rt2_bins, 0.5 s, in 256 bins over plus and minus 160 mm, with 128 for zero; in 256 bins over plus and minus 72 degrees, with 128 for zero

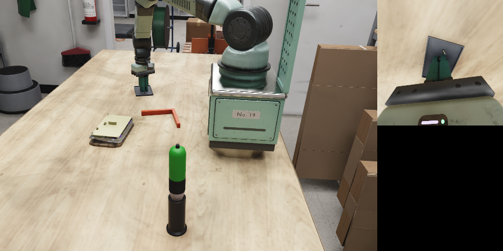R 397 -408 15, 0 0 -100, 73 68 0, 6. Camera 110 936 563, 5 -88 -47, -100 -7 3

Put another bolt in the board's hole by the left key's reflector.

0 131 121 137 128 128 128 254
